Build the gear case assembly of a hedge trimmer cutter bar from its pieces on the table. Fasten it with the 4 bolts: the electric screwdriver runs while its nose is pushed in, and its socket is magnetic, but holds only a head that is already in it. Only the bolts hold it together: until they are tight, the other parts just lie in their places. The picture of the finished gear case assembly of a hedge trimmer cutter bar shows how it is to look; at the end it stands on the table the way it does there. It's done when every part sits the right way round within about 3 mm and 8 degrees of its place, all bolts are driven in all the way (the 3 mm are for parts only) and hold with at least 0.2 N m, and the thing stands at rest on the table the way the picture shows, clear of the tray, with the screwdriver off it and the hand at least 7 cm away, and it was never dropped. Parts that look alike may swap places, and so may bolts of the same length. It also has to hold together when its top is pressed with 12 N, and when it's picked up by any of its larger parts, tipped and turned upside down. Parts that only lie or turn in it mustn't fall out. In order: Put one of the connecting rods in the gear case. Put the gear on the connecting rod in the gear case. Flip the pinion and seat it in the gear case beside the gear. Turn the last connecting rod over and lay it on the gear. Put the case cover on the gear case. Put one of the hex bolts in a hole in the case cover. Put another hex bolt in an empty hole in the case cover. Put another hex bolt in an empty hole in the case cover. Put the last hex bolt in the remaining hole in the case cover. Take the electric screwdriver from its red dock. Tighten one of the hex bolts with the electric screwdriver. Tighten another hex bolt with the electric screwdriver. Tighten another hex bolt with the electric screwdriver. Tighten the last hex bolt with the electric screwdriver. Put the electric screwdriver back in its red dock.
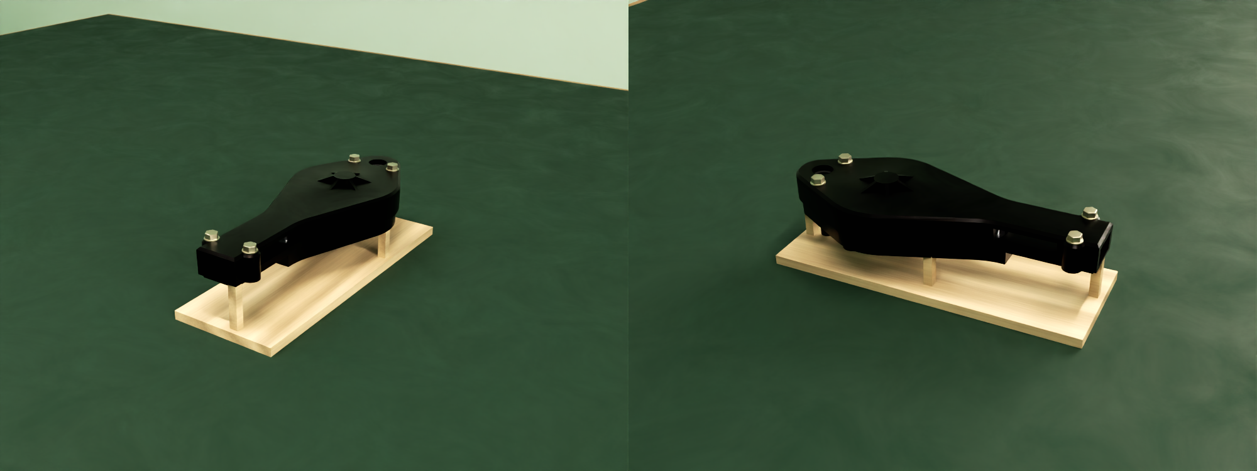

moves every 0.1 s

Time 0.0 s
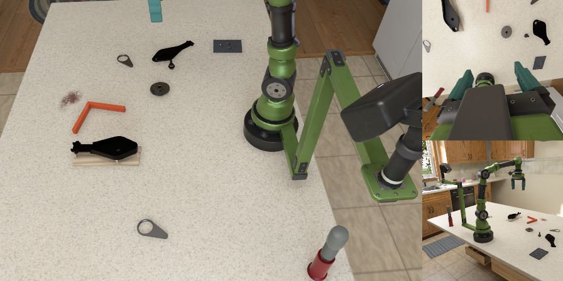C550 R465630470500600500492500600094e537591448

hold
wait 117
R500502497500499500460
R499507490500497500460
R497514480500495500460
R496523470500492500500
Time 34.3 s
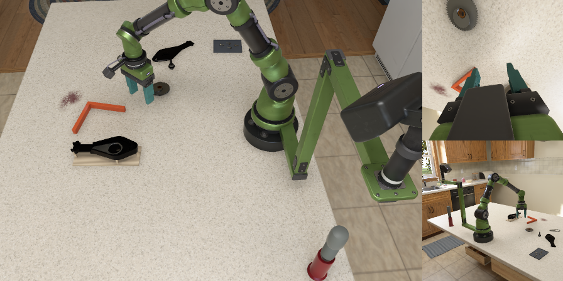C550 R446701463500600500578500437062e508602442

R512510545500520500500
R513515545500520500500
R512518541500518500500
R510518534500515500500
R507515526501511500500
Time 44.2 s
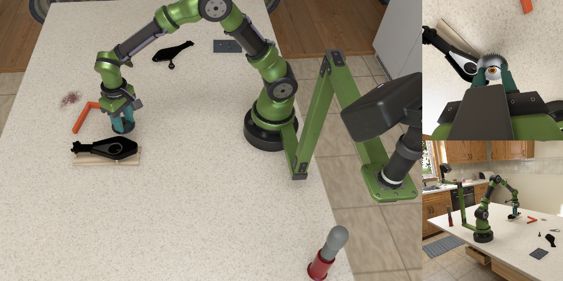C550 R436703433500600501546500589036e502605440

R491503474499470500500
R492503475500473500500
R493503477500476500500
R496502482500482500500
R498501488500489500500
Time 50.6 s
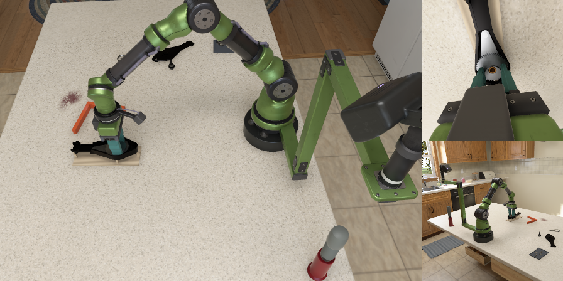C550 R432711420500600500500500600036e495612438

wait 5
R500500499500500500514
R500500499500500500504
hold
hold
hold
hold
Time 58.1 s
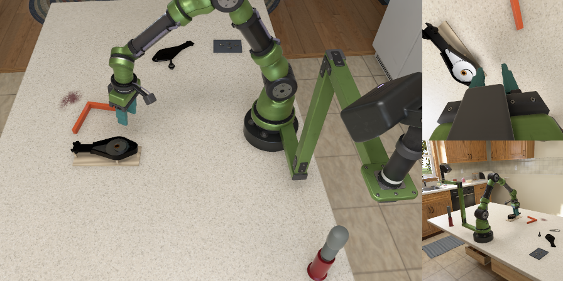C550 R438701443486599507542499591040e509601442

R514497553505527509500
R515498552506527509500
R515498552507528508500
R515498552508528507500
R516498552508528506500
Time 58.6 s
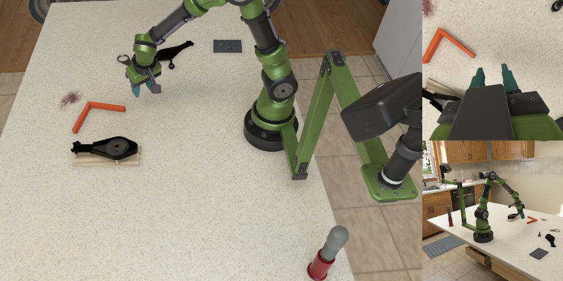C550 R446700472480594529581500558040e517597443

R517500553509528505500
R517501555510527504500
R516502555510527503500
R516502554510528502500
R518501553511528501500
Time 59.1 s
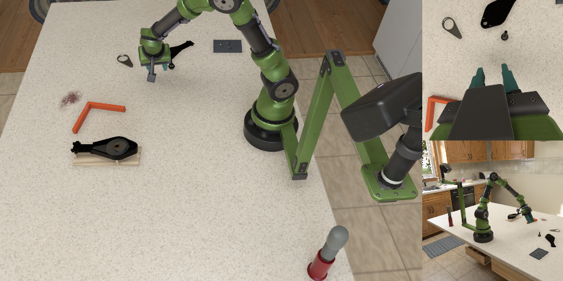C550 R456701501496586552600499510040e510600441

R518501553511527501500
R517503552511527500500
R517505548510525499500
R515504538508521498500
R512503528506516498500
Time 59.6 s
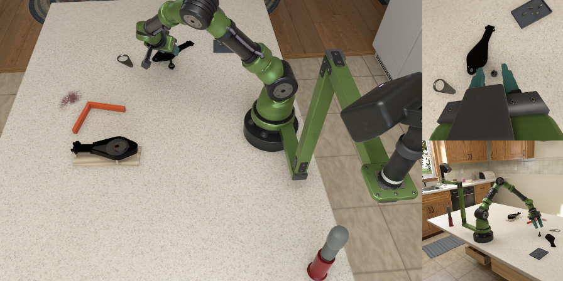C550 R465702526523575562594500465040e494612443

R507502520504511499500
R504502512503507499500
R501501505
R500500501
hold
hold
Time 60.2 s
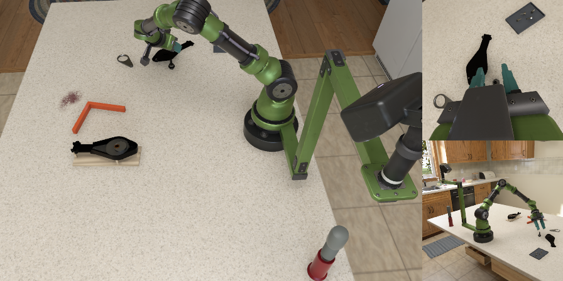C550 R466703530530573562590500457040e489617445

hold
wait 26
R499502499500497500482
R496506496500493500500
R494509494500490500500e504496497
R495511493500489500500
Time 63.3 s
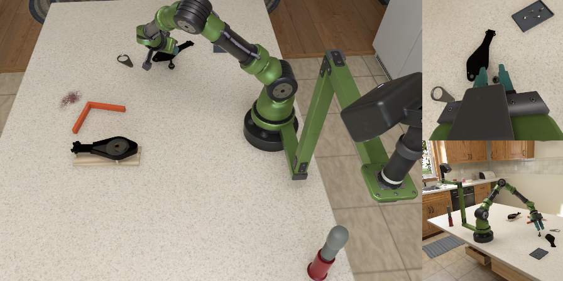C550 R465706529522573565595500467022e490616444

R497512494499492500500
R498512497
R500511499
R500508500
R500505500
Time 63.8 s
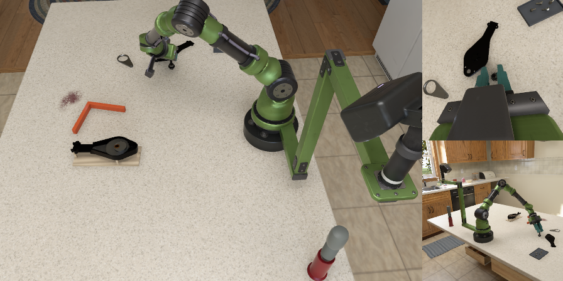C550 R464711527519573565596500472022e488618443

R500505500
R500504500
hold
hold
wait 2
R500500500500500501496
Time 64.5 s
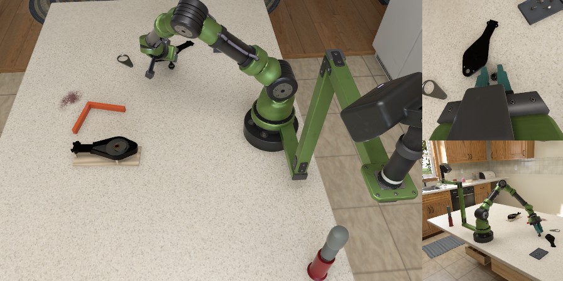C550 R464712527519573565596500472022e488619443

hold
hold
hold
R500500500500500499496
hold
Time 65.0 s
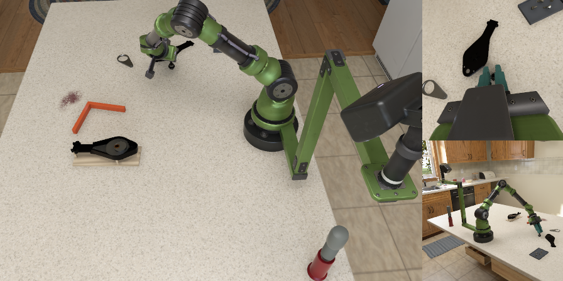C550 R464712527519573565596500472014e488619443

R500500500500500500496
hold
R500500500500500500497
hold
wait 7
R500498499
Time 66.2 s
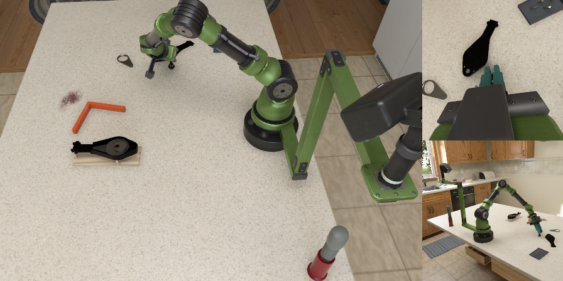C550 R464712527519573565596500472008e488619443

R500491499
R499484498499500501500
R497485492495500503500
R494489485489501505500
R490493477482502508500
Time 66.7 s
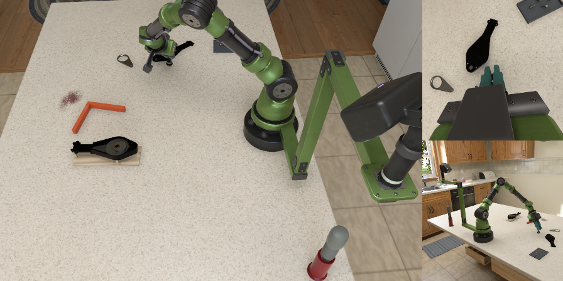C550 R463707525517577561596501472008e494612445

R487495470478503510500
R487499465475503510500
R487503462473503511500
R487507461472503511500
R487510462472503510500
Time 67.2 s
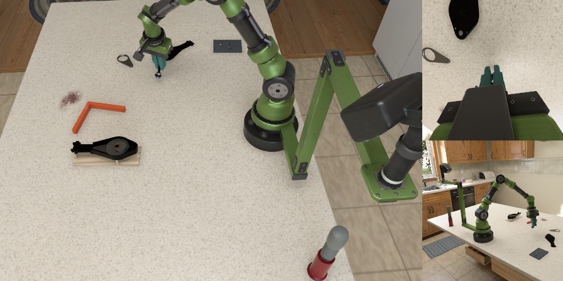C550 R456707505501599516593505464008e505604457

R487514465473503509500
R488516468475503508500
R491516471479503507500
R494515476482503505500
R496513482486502504500
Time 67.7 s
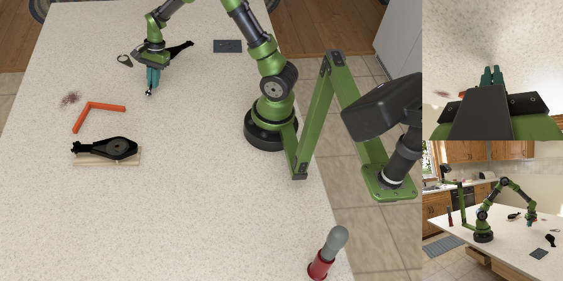C550 R450714489487596475591502458008e505608469

R497510488491501503500
R498508494
R500507498499500500500
R500505501503500498500
R501504502507500496500
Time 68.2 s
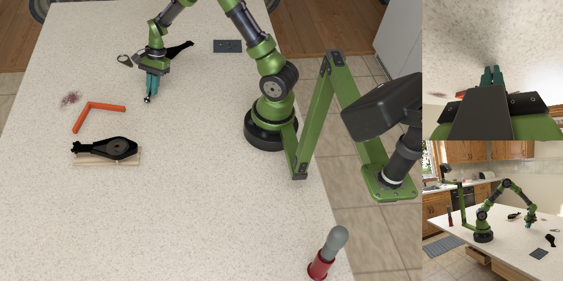C550 R449718485484593468590500457008e503610472

R501505503511500495500
R502506504514500494500
R502506504515500493500
R502505504515500493500
R502504503512500494500
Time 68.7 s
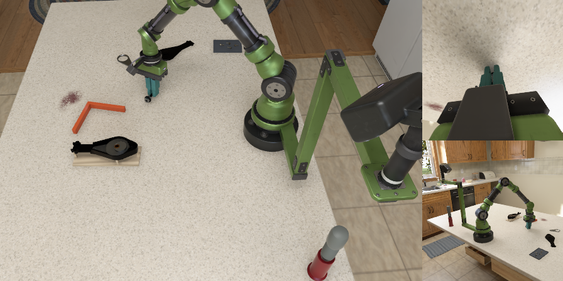C550 R450721487495599489590500457008e499610461

R502504503509500496500
R501503502
hold
hold
hold
R500501500501500500512
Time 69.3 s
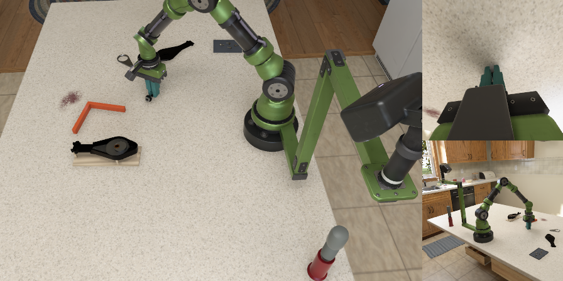C550 R451722488500600500590500457008e497610457

hold
R500501500500500500500
hold
hold
hold
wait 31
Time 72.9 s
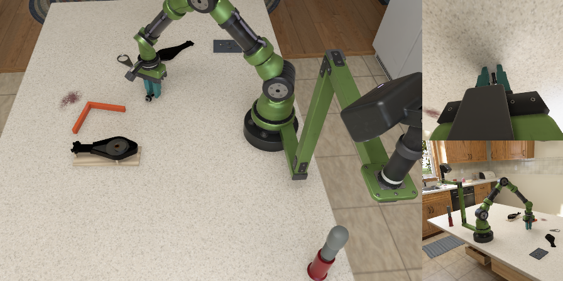C550 R451722488500600500590501457020e497610457

R500496500
R500492500
R500486501
R501480502
R502479504
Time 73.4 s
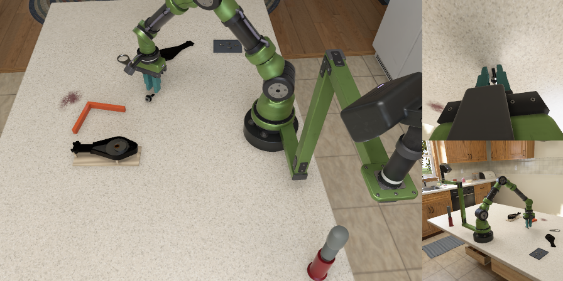C550 R451715489499600500590501457020e500608456

R502481505
R502489503
R501496501
hold
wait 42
R498501496
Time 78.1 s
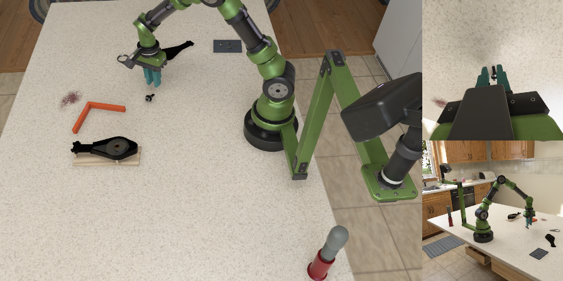C550 R452711490500600500590501457020e503606456

R494504488
R492506483
R491506483
R491506484
R492506484
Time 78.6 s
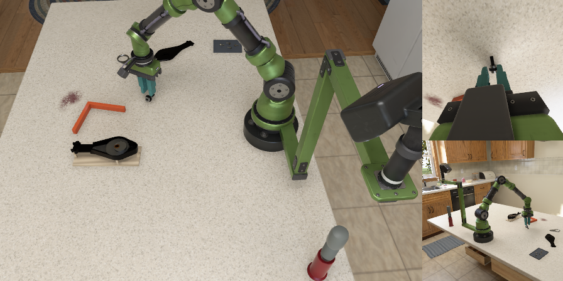C550 R447714481500600500590501457020e500607453

R493506484
R494506486
R496506490
R498505494
R499505497
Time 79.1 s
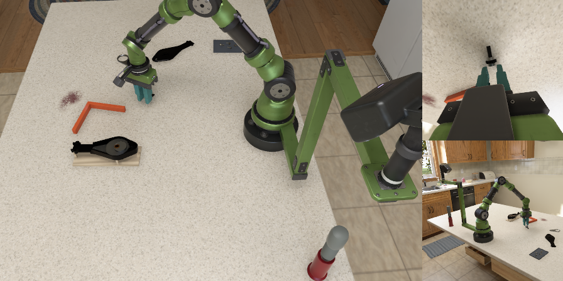C550 R445717476500600500590501457020e498609450

R499505499
R499505499
R499505500
hold
R500502502
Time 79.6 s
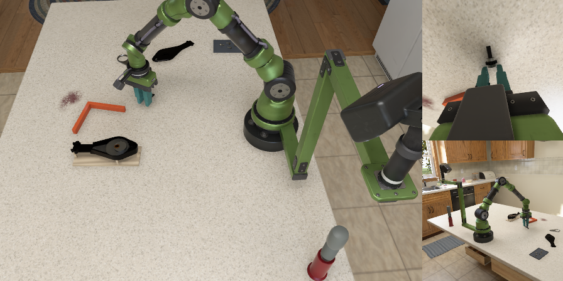C550 R444719475500600500590501457020e497610450

hold
R501500502
R501500501
hold
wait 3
R500500500500501500480
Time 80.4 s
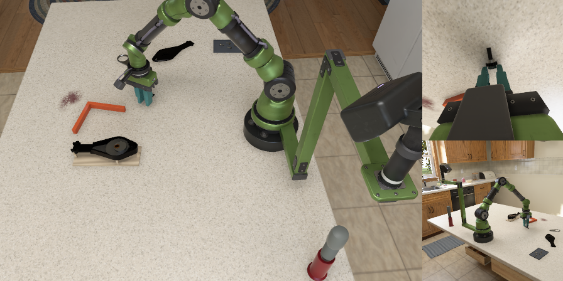C550 R445720476500600500590501457020e497610451

hold
hold
hold
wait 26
R500499500
R500495500
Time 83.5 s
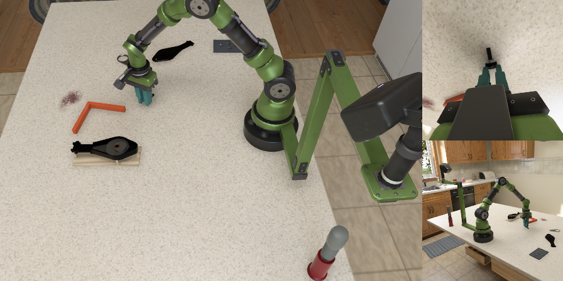C550 R445720476500600500590501456016e497610450

R500489500
R500481500
R500474498499499500500
R500470491495497501500
R499467483490495504500
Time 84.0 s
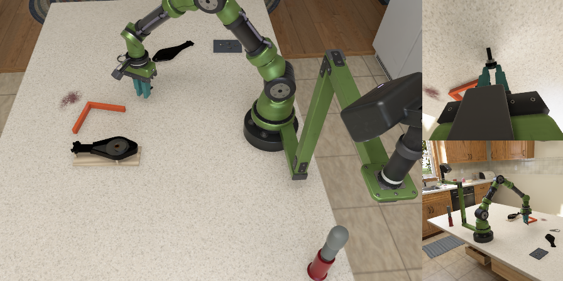C550 R445710475499600499590500457016e502605450

R498465474484493507500
R498465467479491508500
R498471461475490508500
R498479457472489507500
R498487456472489507500
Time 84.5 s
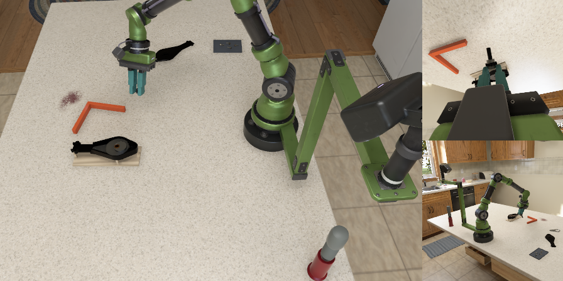C550 R444692456489590458597500474016e512600455

R498493456472489506500
R500497456471489504500
R500499457471489503500
R500503458472489503500e475525524
R501506461473490502500
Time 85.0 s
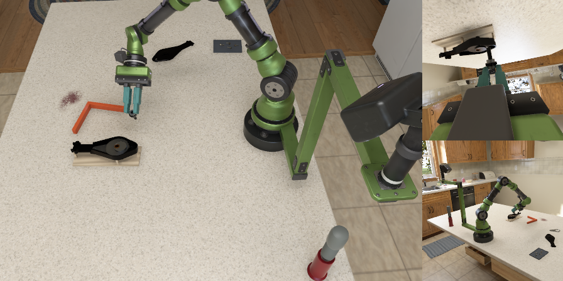C550 R443691432496555417600500495016e502608465

R501508468477491500500
R501508475481493499500
R501507482487495500500
R501505488492497500500
hold
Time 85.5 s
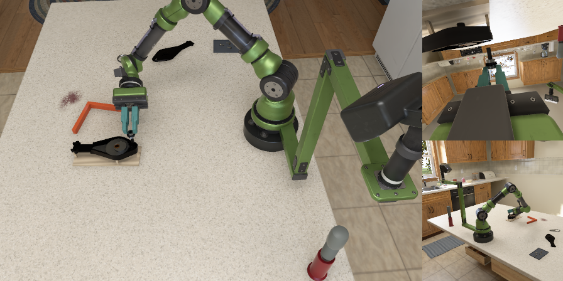C550 R443694419507526404600500507016e492622472

hold
R500499500500500500500
hold
R500500500
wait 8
R497500499
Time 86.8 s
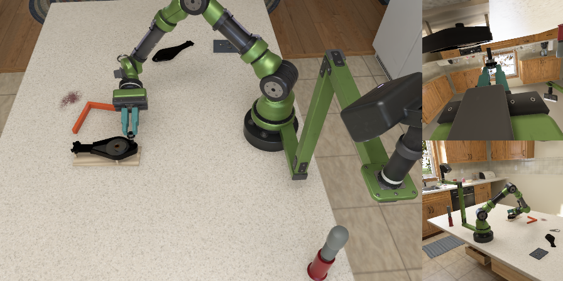C550 R443695419507526404600500507016e491622472

R487501498
R479502498
R475502498
R476501498
R484503499
